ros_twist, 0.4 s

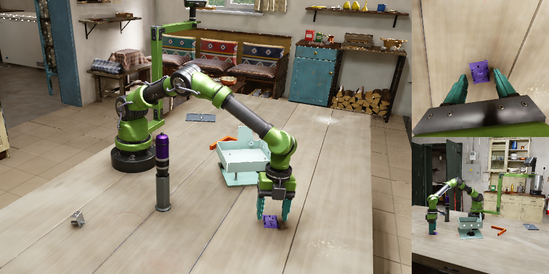R 544 -116 788, 0 -1 -100, 93 38 0, 59. Camera 668 -895 1361, -36 84 -41, 91 41 4

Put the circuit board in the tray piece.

twist: {linear: {x: 0.001, y: 0.000, z: -0.030}, angular: {x: 0.00, y: -0.01, z: 0.01}}
gripper: {position: 0.053}
